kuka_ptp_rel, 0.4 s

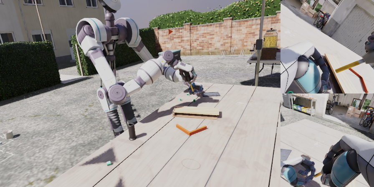R joints 39 11 -54 112 13 -79 60, 558 212 985, 0 37 -93, 98 18 7, 25, tips 21 35 153, 33 81 154, 8 82 153. L joints 3 44 -14 94 115 -31 -5, 574 265 850, 11 -92 -37, -99 -12 1, 0, tips 23 -52 133, 28 -65 136, 9 -54 85. Torso joints 568. Base. Camera 1133 -1066 1352, -61 73 -31, 78 61 -11

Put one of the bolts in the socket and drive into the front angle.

R: PTP_REL {A1 0.05, A2 0.02, A3 0.07, A4 0.20, A5 0.08, A6 -0.21, A7 -0.01}
R: GRIP(10.6)
L: PTP_REL {A1 -0.06, A2 0.20, A3 -0.08, A4 0.33, A5 -0.11, A6 0.22, A7 0.32}
